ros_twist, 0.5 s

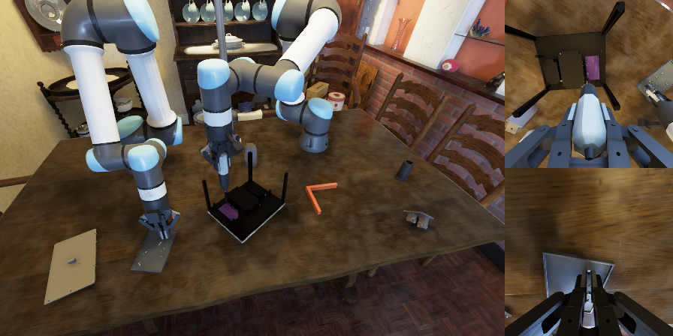R 474 -291 790, 24 -2 -97, 7 100 0, 6. L 394 -70 990, 0 -1 -100, 50 -86 1, 32. Camera 957 -89 1446, -74 15 -66, 20 98 0

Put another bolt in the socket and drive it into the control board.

right_twist: {linear: {x: 0.008, y: -0.001, z: -0.001}, angular: {x: 0.04, y: 0.39, z: 0.00}}
right_gripper: {position: 0.008}
left_twist: {linear: {x: 0.000, y: 0.000, z: 0.000}, angular: {x: 0.00, y: 0.00, z: 0.00}}
left_gripper: {position: 0.023}
